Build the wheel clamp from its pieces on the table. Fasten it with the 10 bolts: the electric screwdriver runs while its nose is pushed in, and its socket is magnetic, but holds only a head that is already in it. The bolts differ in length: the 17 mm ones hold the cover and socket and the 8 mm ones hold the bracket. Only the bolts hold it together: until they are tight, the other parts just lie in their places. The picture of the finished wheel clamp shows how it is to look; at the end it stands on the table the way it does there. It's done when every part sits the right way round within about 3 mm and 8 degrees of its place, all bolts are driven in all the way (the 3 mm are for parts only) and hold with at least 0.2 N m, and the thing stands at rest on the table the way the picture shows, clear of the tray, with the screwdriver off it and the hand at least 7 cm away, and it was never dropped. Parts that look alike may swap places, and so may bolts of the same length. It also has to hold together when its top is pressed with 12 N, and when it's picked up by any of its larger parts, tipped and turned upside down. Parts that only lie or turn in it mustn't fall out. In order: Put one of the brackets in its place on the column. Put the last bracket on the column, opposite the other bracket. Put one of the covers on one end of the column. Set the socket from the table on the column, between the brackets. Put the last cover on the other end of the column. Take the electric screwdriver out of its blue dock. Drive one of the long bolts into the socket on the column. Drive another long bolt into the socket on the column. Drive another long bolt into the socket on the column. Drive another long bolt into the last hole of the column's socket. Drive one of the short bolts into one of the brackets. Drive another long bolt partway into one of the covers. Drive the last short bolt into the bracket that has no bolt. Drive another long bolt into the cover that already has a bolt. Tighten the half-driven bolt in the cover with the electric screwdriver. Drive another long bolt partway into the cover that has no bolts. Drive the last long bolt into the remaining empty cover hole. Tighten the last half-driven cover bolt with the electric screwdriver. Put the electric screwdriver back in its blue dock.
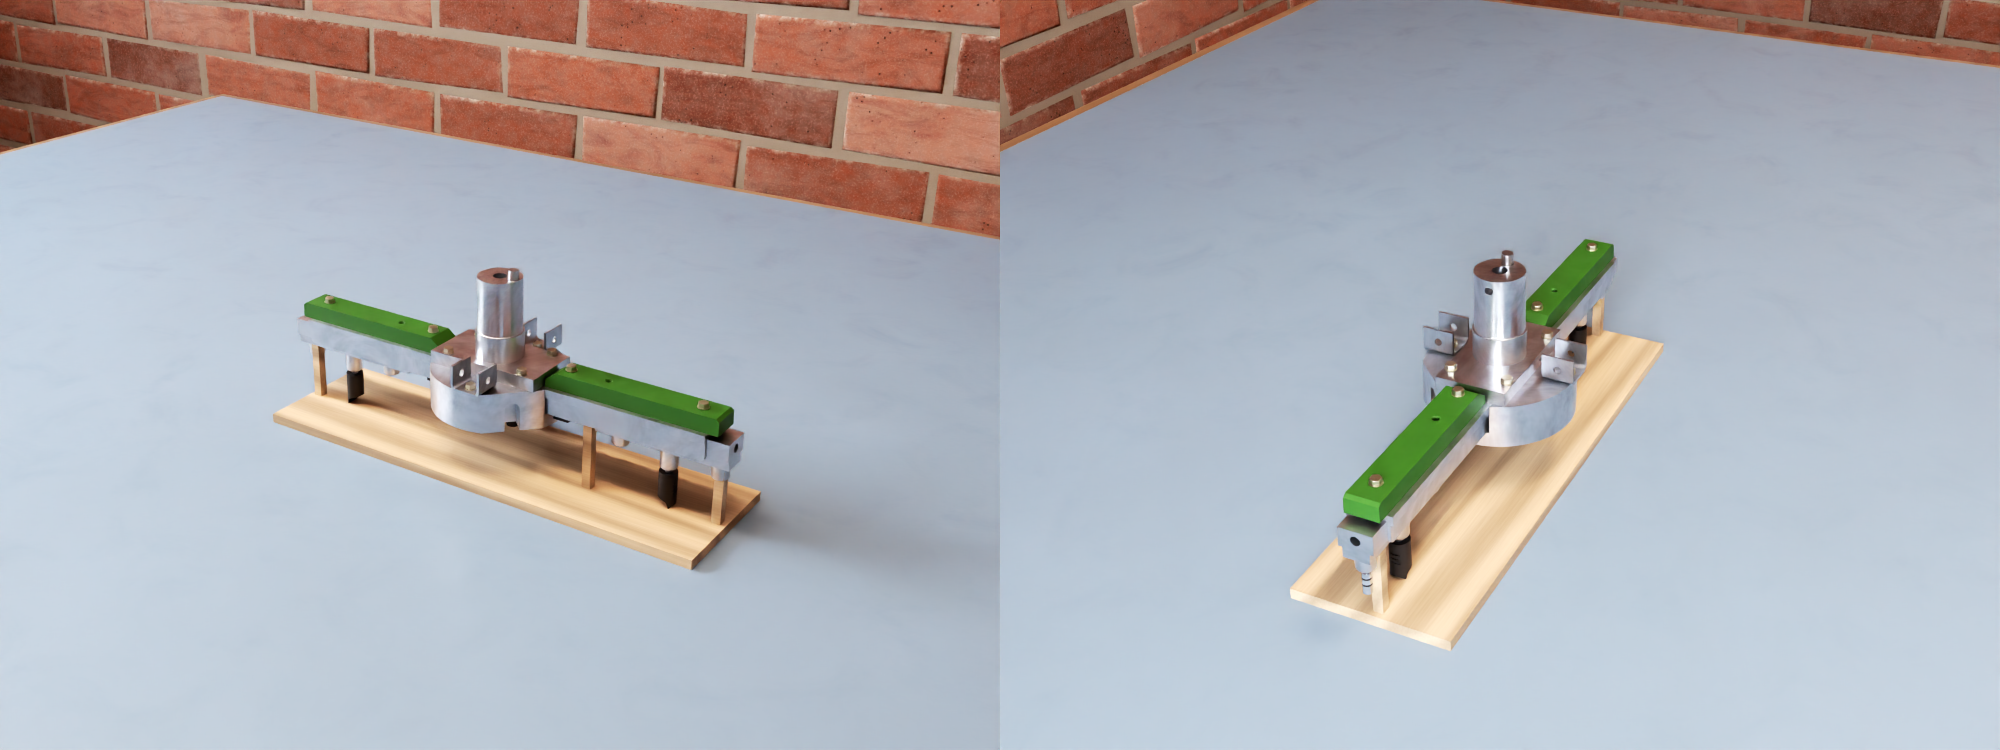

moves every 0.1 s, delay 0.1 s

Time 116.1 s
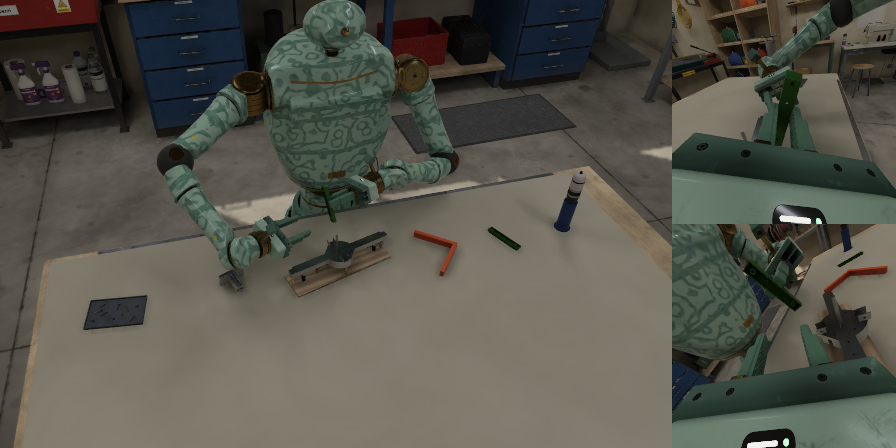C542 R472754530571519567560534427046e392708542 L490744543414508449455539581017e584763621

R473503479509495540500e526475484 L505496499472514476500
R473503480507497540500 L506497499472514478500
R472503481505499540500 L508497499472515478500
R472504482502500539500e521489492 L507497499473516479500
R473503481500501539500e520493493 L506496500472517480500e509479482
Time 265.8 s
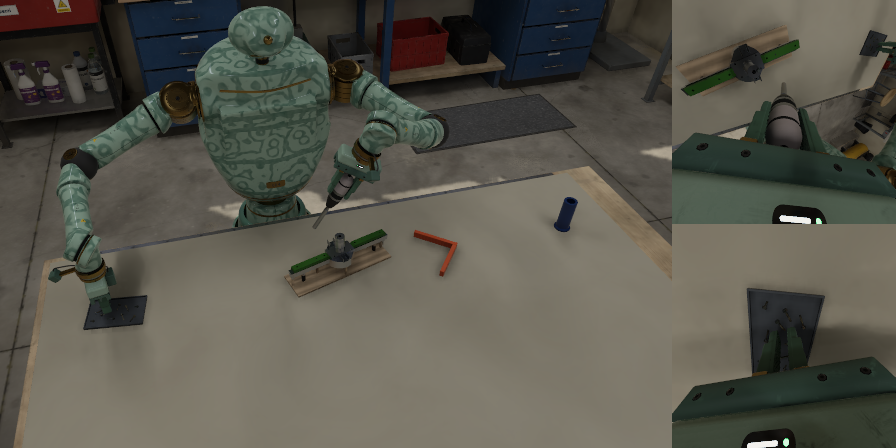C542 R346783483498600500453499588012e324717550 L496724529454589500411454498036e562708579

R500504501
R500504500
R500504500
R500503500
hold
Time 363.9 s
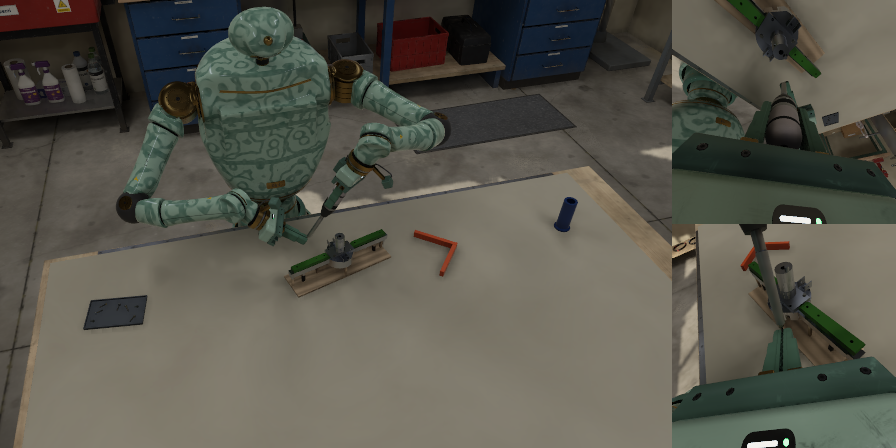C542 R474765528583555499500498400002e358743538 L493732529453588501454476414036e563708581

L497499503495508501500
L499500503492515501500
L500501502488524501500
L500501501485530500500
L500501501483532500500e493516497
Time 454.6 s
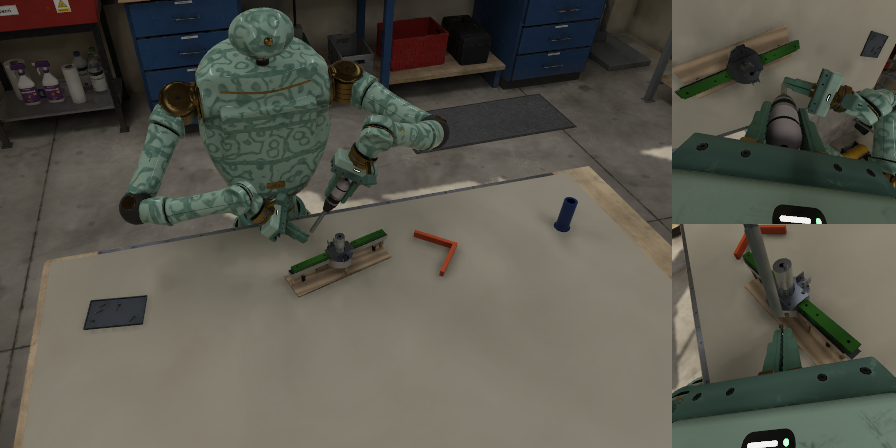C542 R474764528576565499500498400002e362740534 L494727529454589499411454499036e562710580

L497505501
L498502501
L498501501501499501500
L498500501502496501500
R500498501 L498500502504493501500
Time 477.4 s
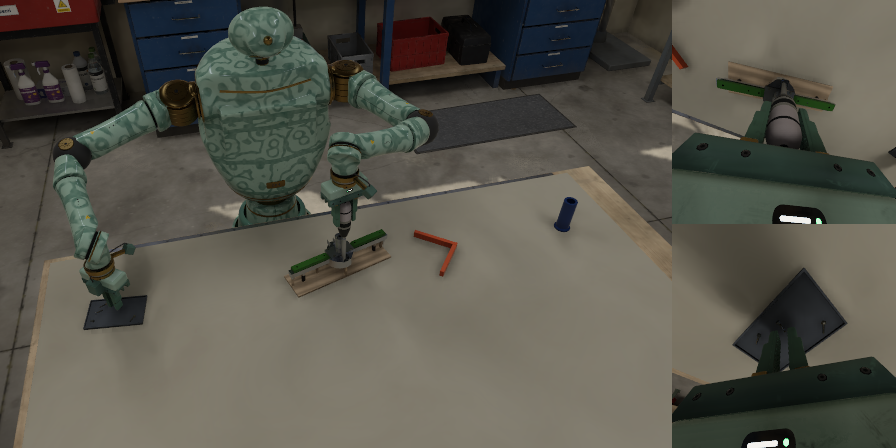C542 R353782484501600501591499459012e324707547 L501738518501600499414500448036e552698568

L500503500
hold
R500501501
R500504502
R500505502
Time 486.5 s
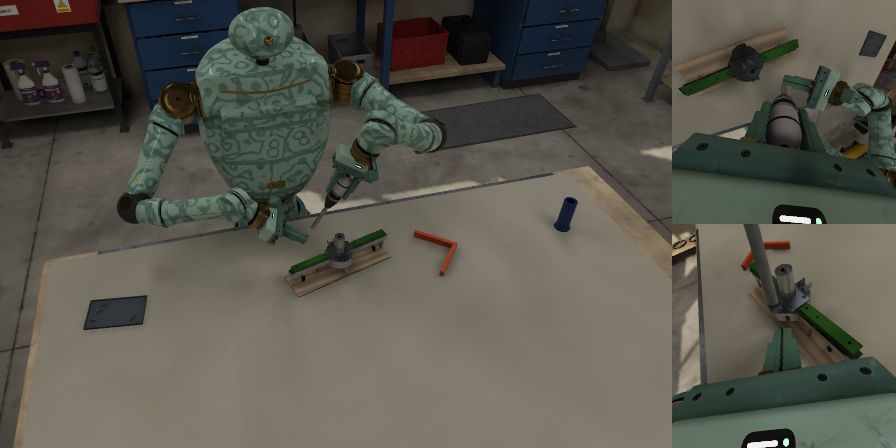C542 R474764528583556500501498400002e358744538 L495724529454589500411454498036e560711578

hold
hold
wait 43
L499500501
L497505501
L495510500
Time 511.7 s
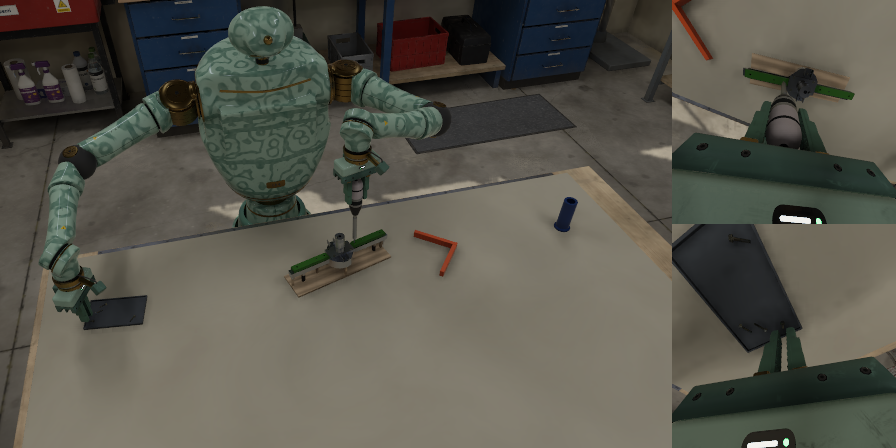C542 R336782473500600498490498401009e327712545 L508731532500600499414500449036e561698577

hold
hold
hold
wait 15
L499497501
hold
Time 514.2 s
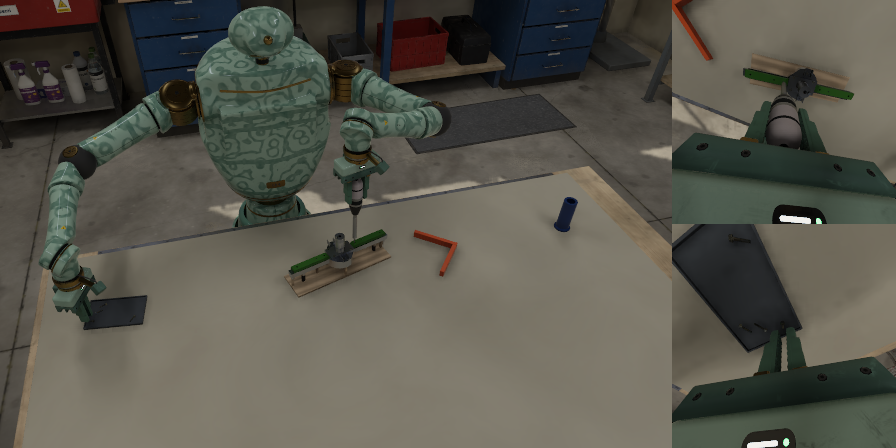C542 R336782473500600498490498401009e327712545 L509731532500600499414500449036e561697577

L500503501
L500498501
hold
L500499500
hold
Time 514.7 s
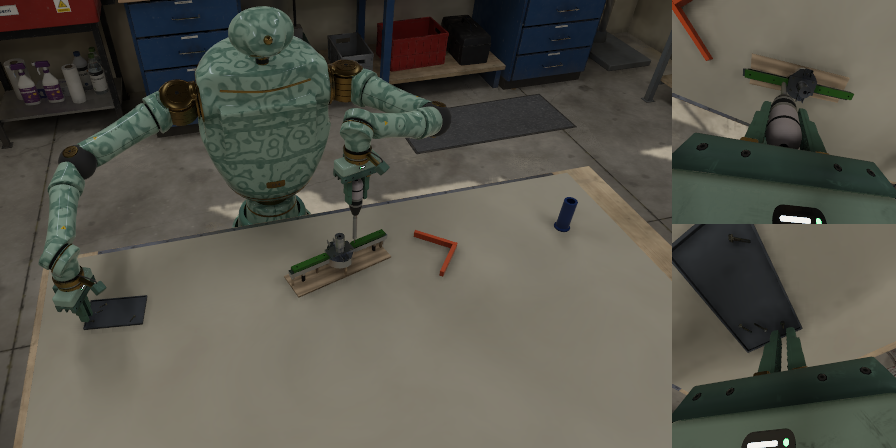C542 R336782473500600498490498401009e327712545 L509731532500600499414500449036e561697577

hold
hold
hold
hold
hold
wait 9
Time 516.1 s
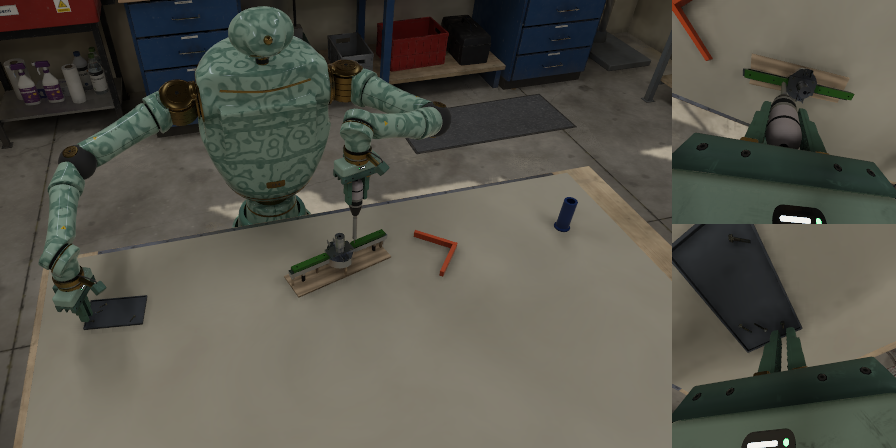C542 R336782473500600498490498401009e327712545 L508731532500600499414500449036e561697577

hold
hold
hold
hold
hold
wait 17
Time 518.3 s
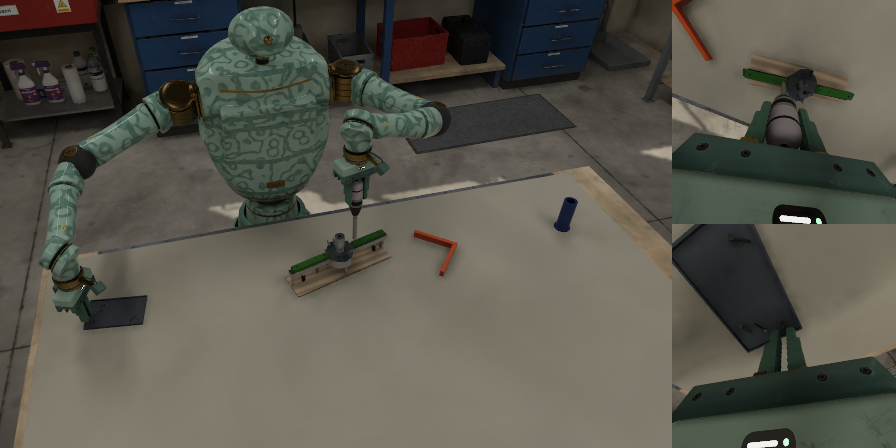C542 R336782473500600498490498401009e327712545 L508731532500600499414500449036e561697577

hold
L500498501
L499497501
L500497501
L501498502
hold
L500499501
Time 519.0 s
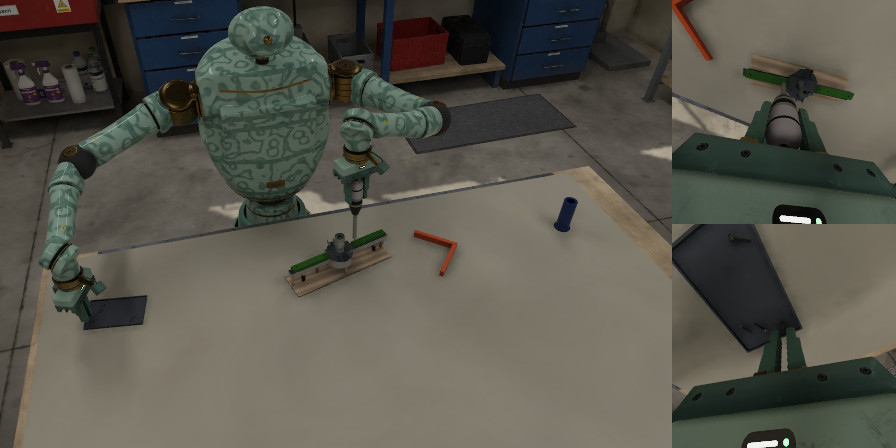C542 R336782473501600498490498401009e327712545 L509731532500600499414500449036e562697577

L500500501
L500501501
L500503501
L500504501
L500504501
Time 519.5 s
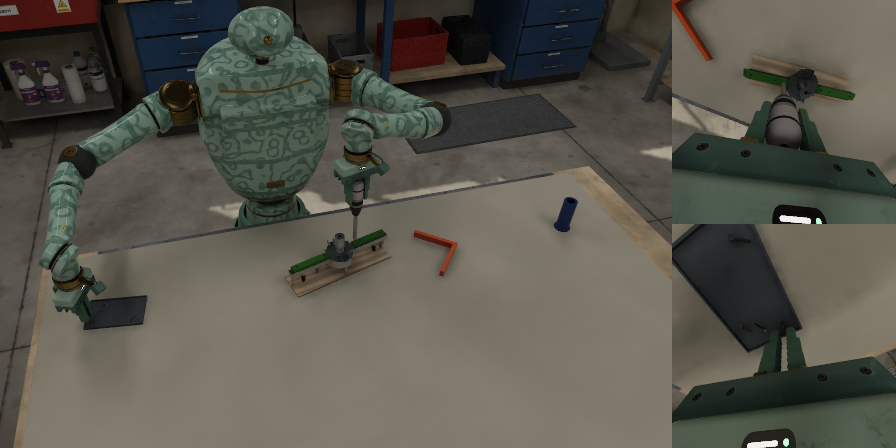C542 R336782474500600498490498401009e327712545 L509732532500600499414500449036e562698578

L500502501
L500501501
L500501500
L500502500
L500498501
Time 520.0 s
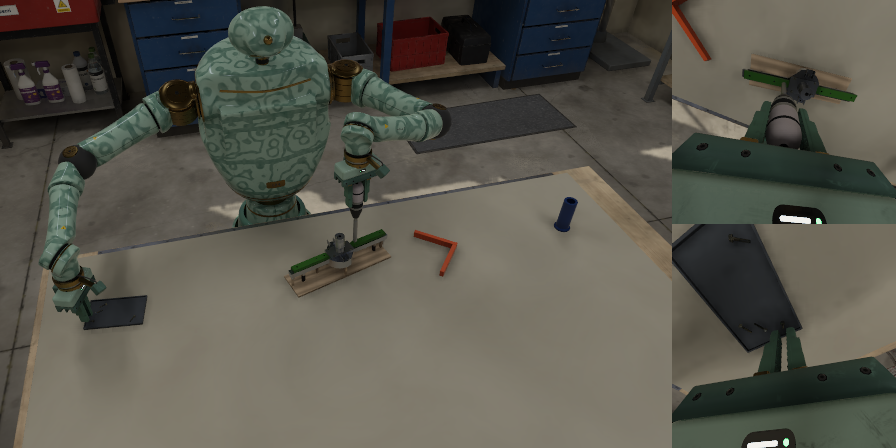C542 R336782474501600498490498401009e327712545 L509734532500600499414500449036e562699578

L500498501
hold
hold
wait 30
L500499500
hold
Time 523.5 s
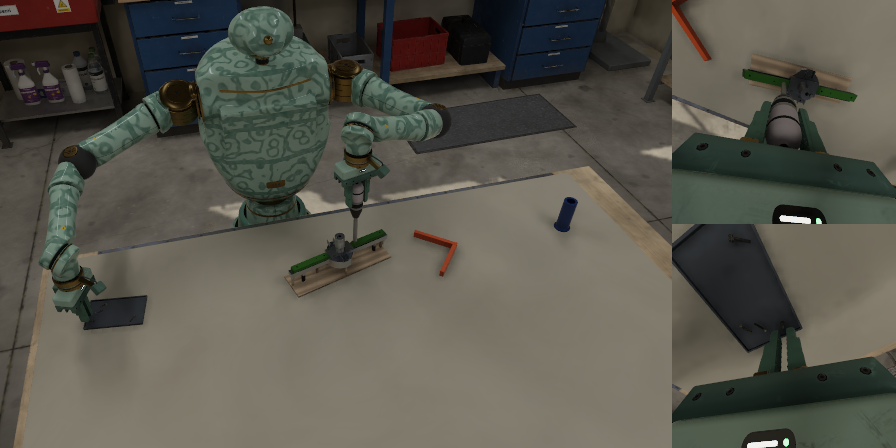C542 R336782473500600498490498401009e327712545 L509734532500600499414500449036e562699578

L500500501
hold
L499500501
L499500500
L500499499
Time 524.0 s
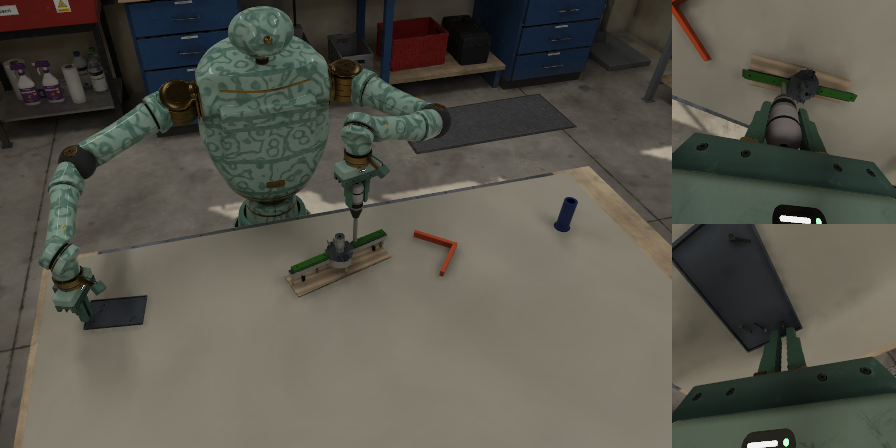C542 R336782474500600498490498401009e327712545 L509734532500600499414500449036e562699578

L501500500
L501500502
hold
L500500500
hold
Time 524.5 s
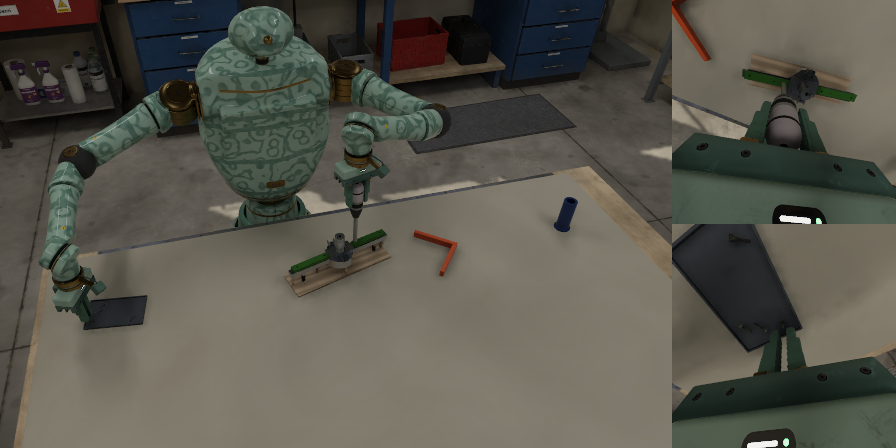C542 R336782474501600498490498401009e327712545 L509734532500600499414499449036e562700578

hold
hold
hold
hold
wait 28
L500501501
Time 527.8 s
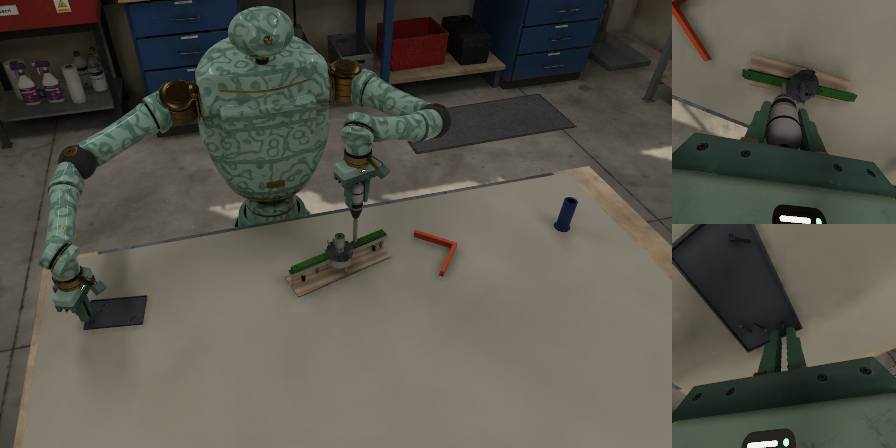C542 R336782474501600498490498401009e327712545 L509734532500600499414500449036e562699578

L500503501
hold
L500503501
L500503501
hold
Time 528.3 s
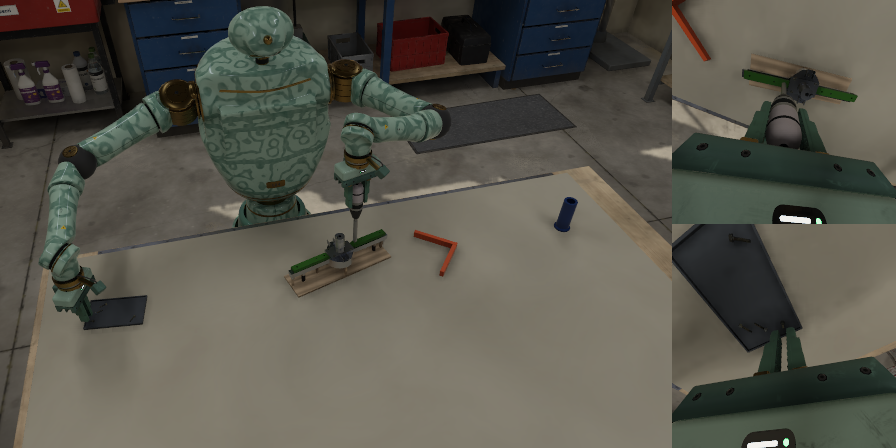C542 R336782474501600498490498401009e327712545 L509734532500600499414500449036e562700578

hold
L500503501
hold
hold
hold
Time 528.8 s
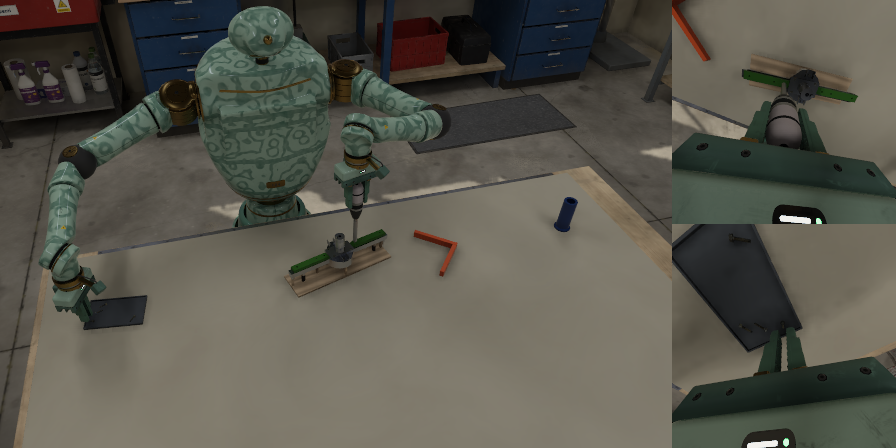C542 R336782474501600498490498401009e327712545 L509735532500600499414500449036e562700578

hold
hold
hold
hold
hold
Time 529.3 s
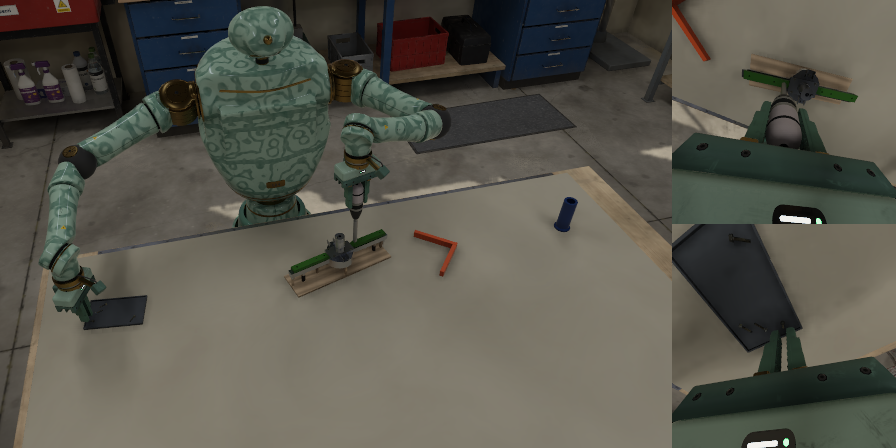C542 R336782474501600498490498401009e327712545 L509735532500600499414500449036e562700578

hold
hold
hold
hold
hold
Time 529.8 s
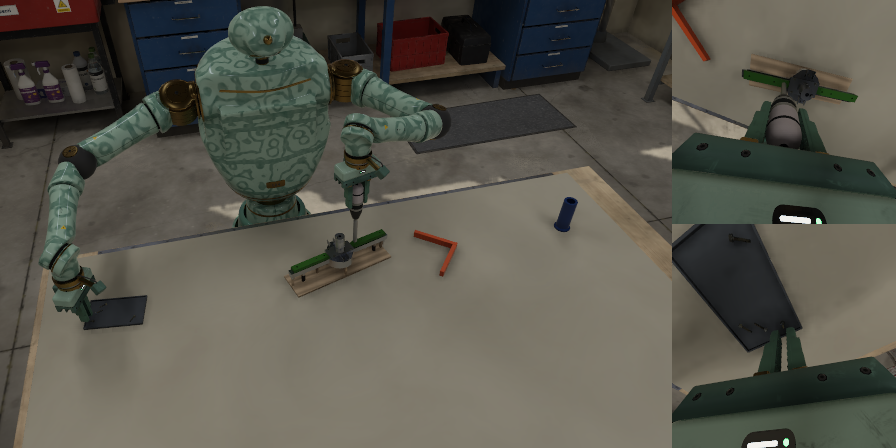C542 R336782474501600498490498401009e327712545 L509735532500600499414500449036e562700578

hold
hold
hold
hold
hold
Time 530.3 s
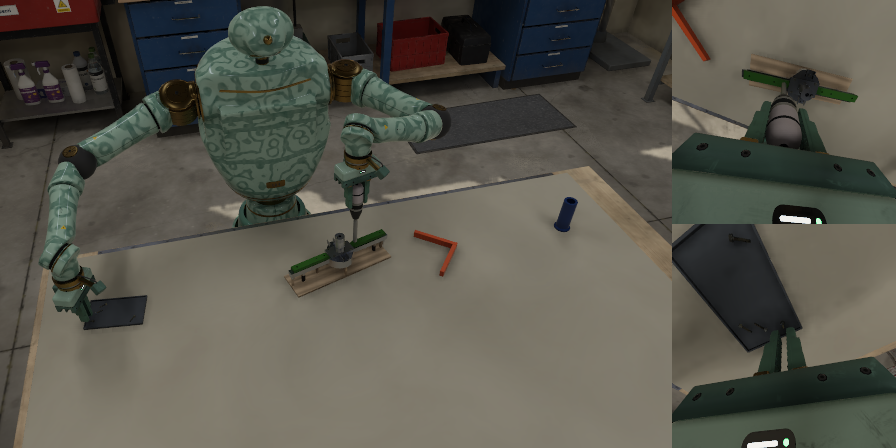C542 R336782474501600498490498401009e327712545 L509735532500600499414500449036e562700578

hold
hold
hold
hold
hold
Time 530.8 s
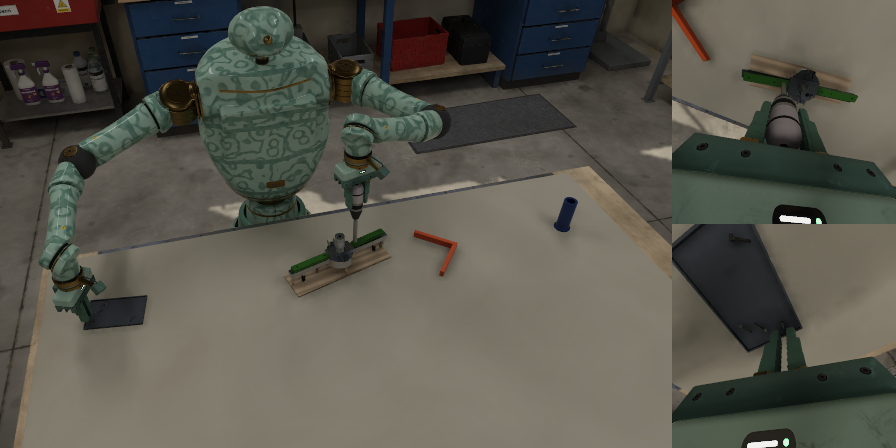C542 R336782474501600498490498401009e327712545 L509735532500600499414500449036e562700578

hold
hold
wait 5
R502500500500497500500
R505501499500495500500
R506501498500494500500
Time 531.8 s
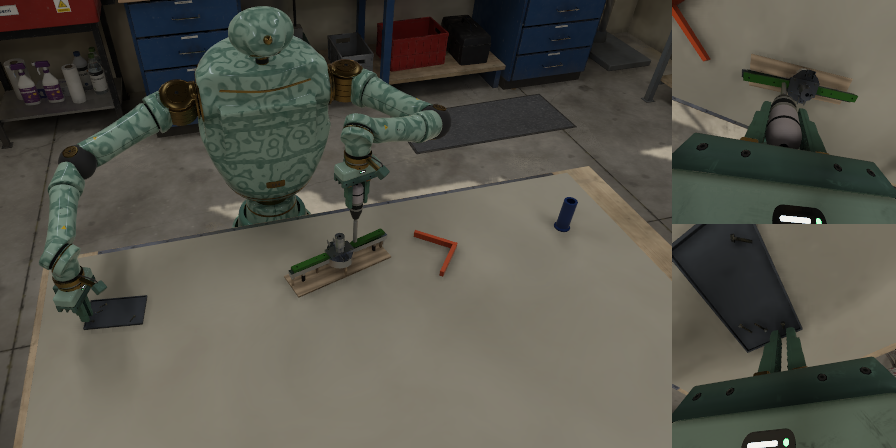C542 R336783473501600498492498400009e327712545 L509735532500600499414500449036e562700578

R506501498500494500500
R504502499500495500500
R501504500
R500505501
R500505501
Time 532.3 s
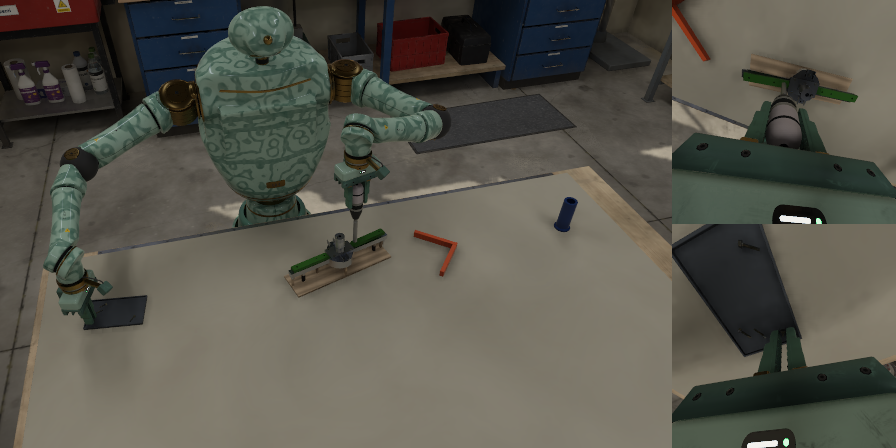C542 R338784473501600498500498400009e328712543 L509735532500600499414500449036e562700578

R500503500
R500501500
R500501500
R500502500
R500502500
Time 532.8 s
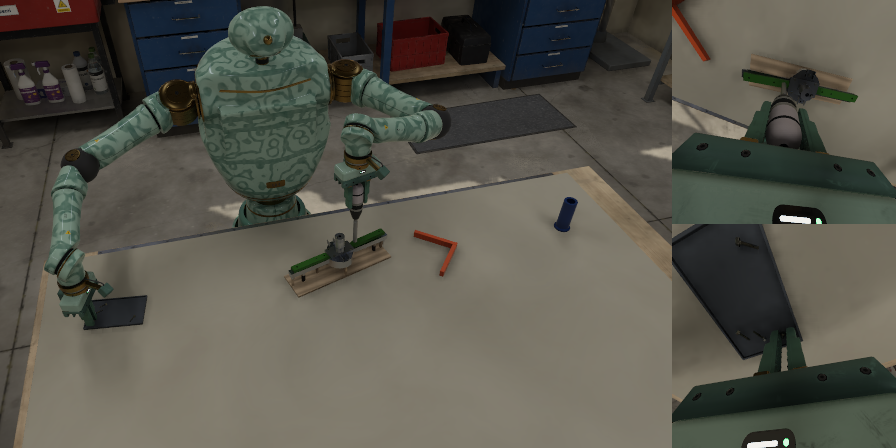C542 R338786473501600498500498400009e328713543 L509735532500600499414500449036e562700578

R500502500
R500499500 L500499500500500500500
hold
hold
R500500501
hold
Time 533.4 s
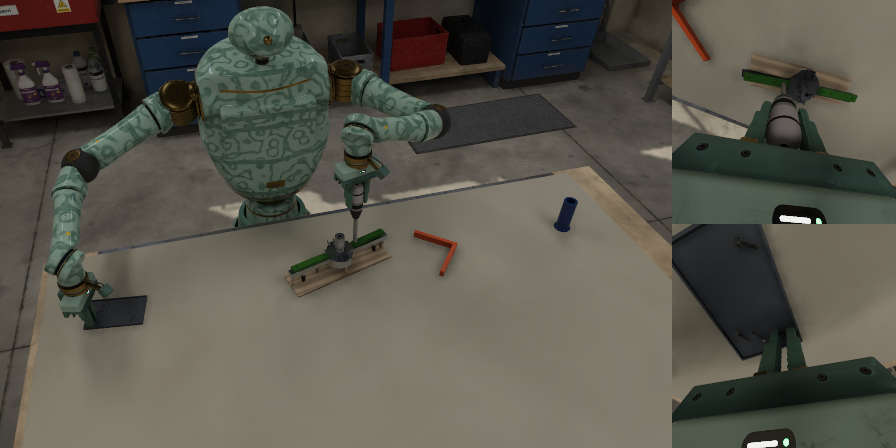C542 R338786473501600498500498400009e329713543 L509735532500600499414500449036e562700578

hold
hold
L500500501
L500498501
L500496500
L501494500
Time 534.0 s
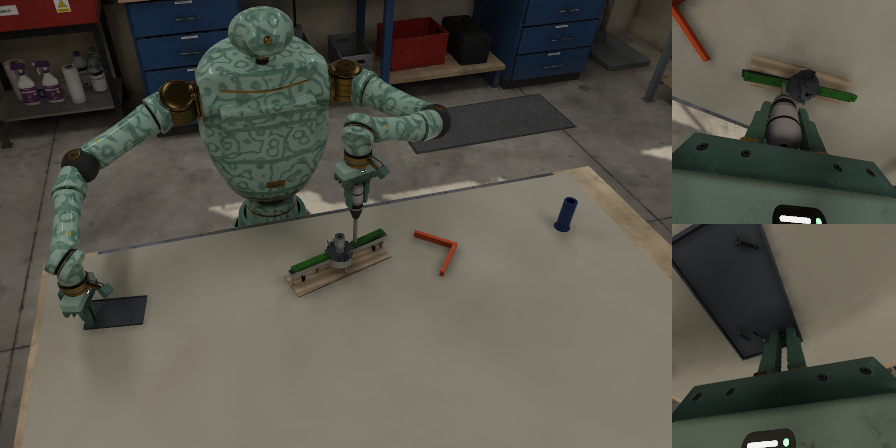C542 R338786473501600498500498400009e328713543 L509735532500600498414499449036e562700578

L500493501
hold
L500498501
hold
hold
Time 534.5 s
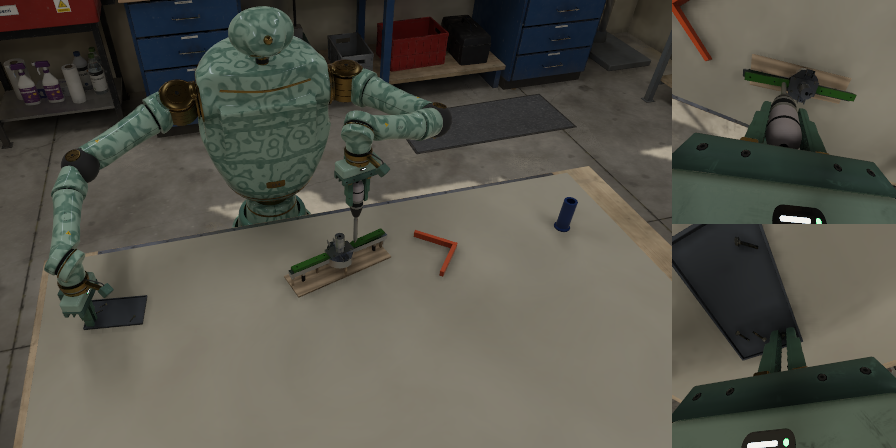C542 R338786473501600498500498400009e328713543 L509733532500600499414500449036e562699578

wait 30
L499499501
hold
hold
L500500501
L500501501
L500501501
L499500501
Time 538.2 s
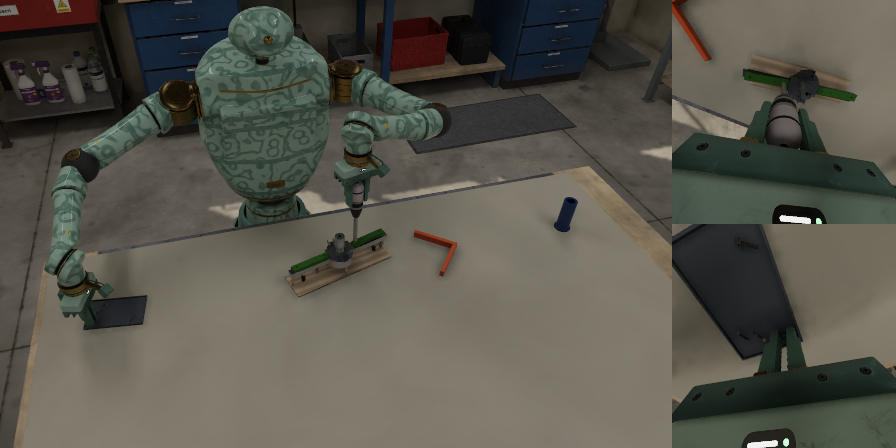C542 R338786473501600498500498400009e328713543 L509734532500600498414500449036e562699578

L499501500
L499502500
L500498501
L500498501
hold
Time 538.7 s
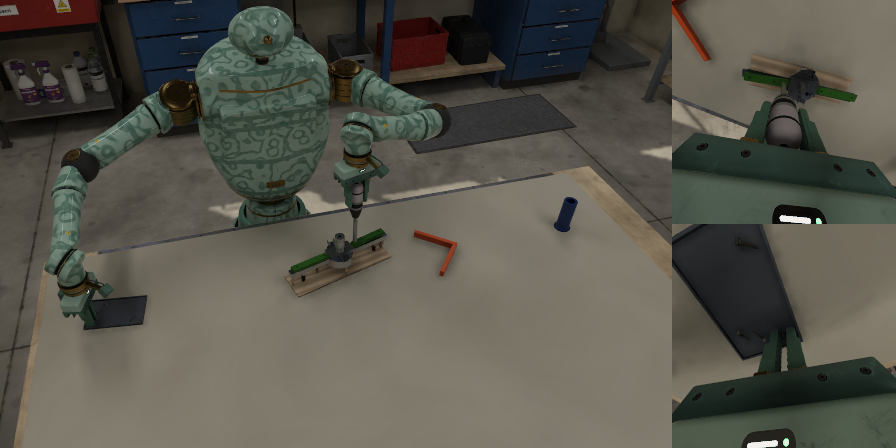C542 R338786473501600498500498400009e329713543 L509734532501600499414500449036e562699578

hold
hold
hold
hold
hold
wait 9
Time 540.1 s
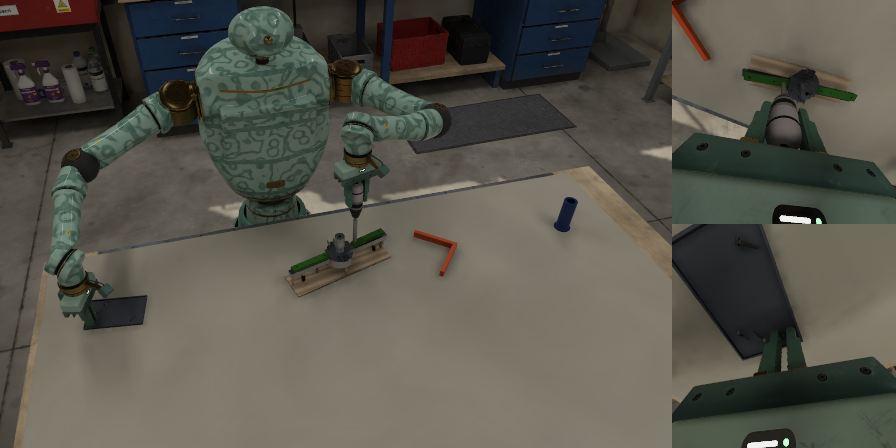C542 R338786473501600498500498400009e328713543 L509734532500600499414500449036e562699578

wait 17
L501499500
hold
L501499501
L501500501
hold
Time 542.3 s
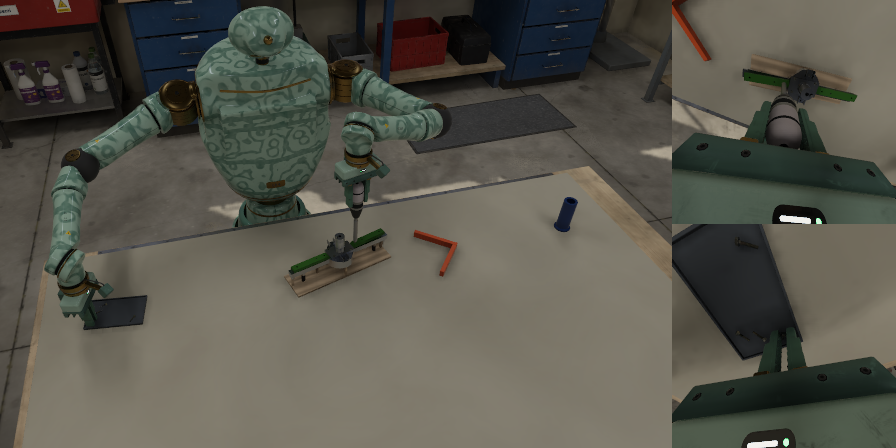C542 R338786473501600498500498400009e328713543 L509734532500600499414499449036e562699578

L500500502
L499500501
L498500500
hold
hold
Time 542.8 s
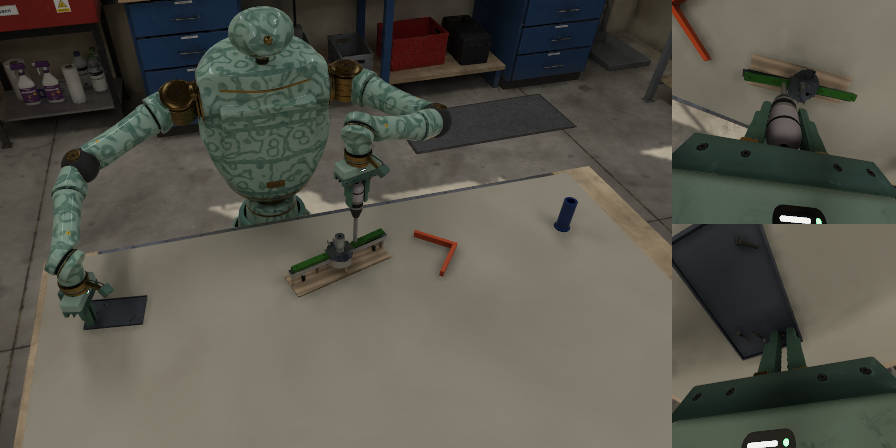C542 R338786473501600498500498400009e329713543 L509734532500600498414499449036e562699578

L500500501
hold
hold
hold
hold
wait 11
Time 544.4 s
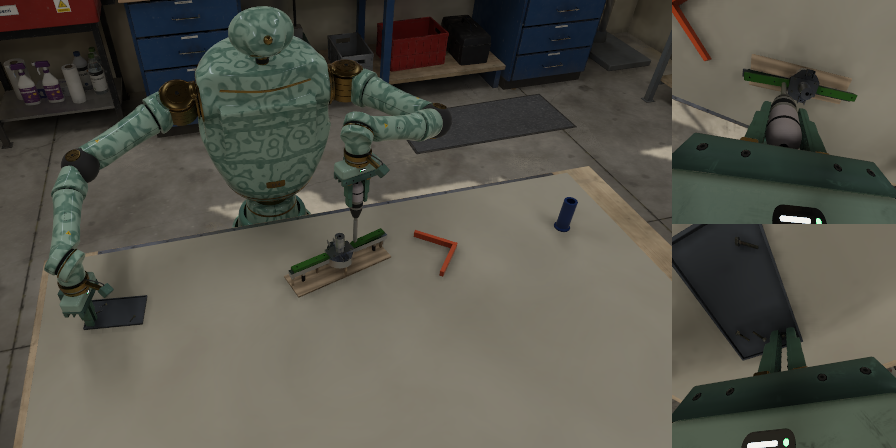C542 R338786473501600498500498400009e328713543 L509734532501600498414500449036e562699578

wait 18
L500501500
L500502500
hold
L500502501
hold
L500503500
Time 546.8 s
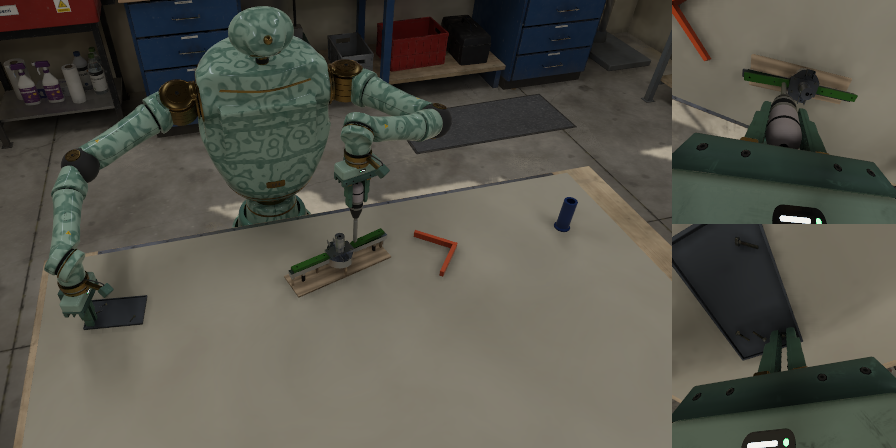C542 R338786473501600498500498400009e329713543 L509734532500600498414500449036e562699578

hold
hold
L500502501
hold
L500502501
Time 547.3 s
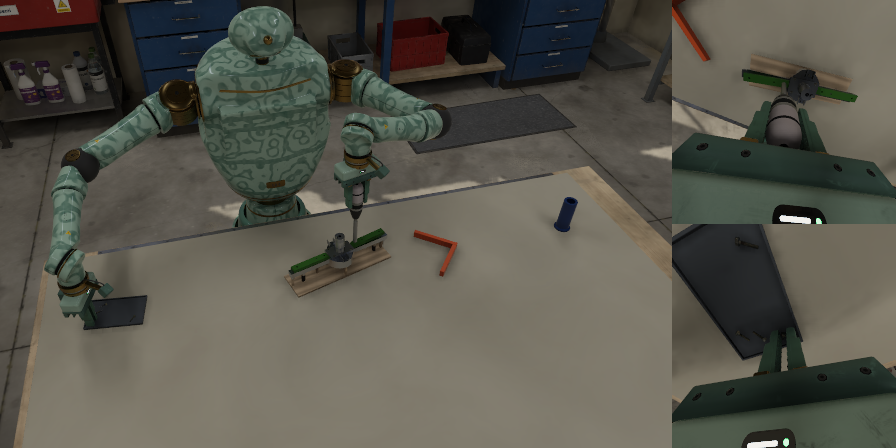C542 R338786473501600498500498400009e328713543 L509735532500600498414499449036e562700578

hold
hold
hold
hold
hold
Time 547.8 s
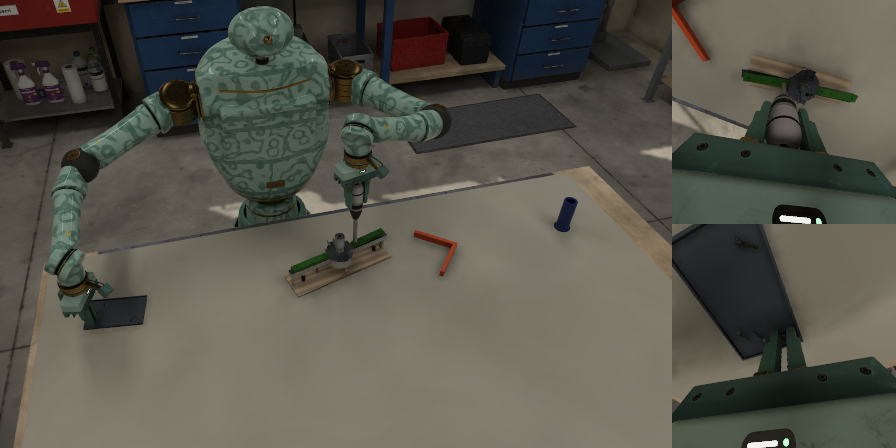C542 R338786473501600498500498400009e328713543 L509735532500600498414499449036e562700578

hold
hold
hold
hold
hold
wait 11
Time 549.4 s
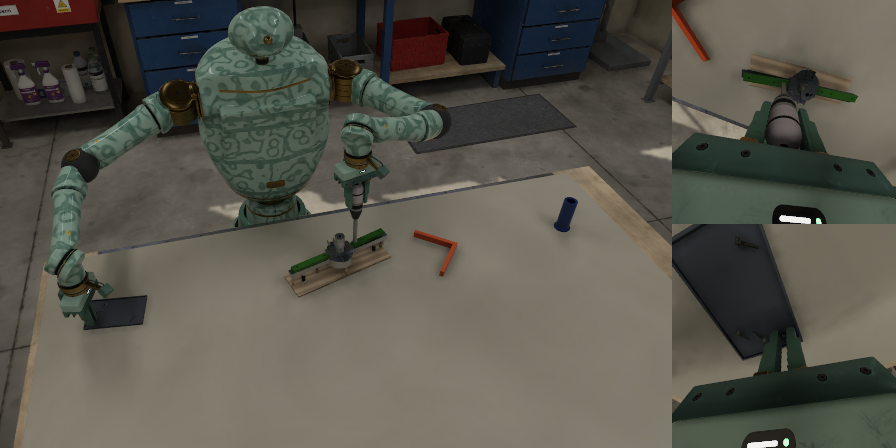C542 R338786473501600498500498400009e328713543 L509735532500600498414499449036e562700578

hold
hold
hold
hold
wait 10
R500499500500500500497
